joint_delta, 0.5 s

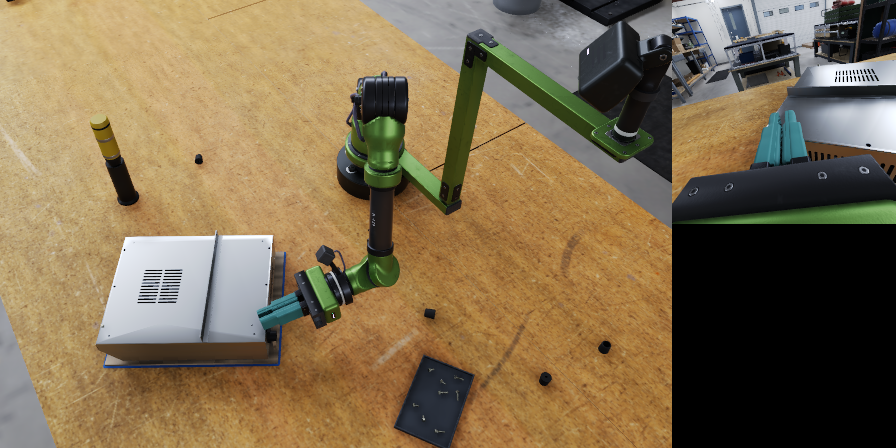R joints -54 48 1 116 -139 92 -43, 420 254 86, 97 -20 -13, -20 -98 1, 6. Camera 634 804 997, -36 -55 -75, -83 56 -1

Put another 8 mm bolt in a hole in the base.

R500507499497499501503494
